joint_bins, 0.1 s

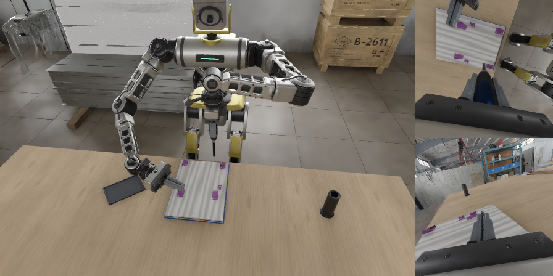R joints 40 32 -63 66 -27 45 -110, 524 -51 834, 27 95 -12, 96 -27 0, 2. L joints 88 25 -79 108 -88 101 -5, 381 54 993, -1 1 -100, -100 -4 1, 31. Torso joints 402. Base. Camera 1140 176 1590, -76 -15 -63, -17 99 -3

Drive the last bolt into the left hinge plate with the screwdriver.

128 128 128 128 128 128 128 12 129 116 126 105 125 127 117 1 128 128 128 128
